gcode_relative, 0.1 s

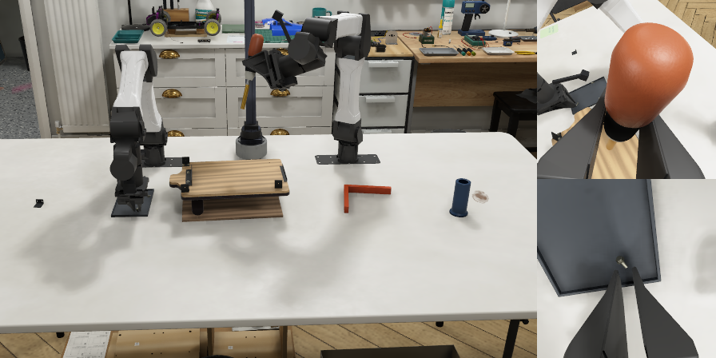R 383 -310 21, 1 0 -100, -1 100 0, 12. L 235 -9 364, -29 -87 -39, -81 44 -38, 29. Camera 1876 -40 835, -90 5 -44, 5 100 0

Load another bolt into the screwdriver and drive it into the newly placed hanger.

T1 G91 G1 X-0.3 Y0.0 Z-1.0 A0.0 B0.2 C0.0 S11.9
T2 G91 G1 X0.0 Y0.0 Z0.0 A0.0 B0.0 C0.0 S19.0
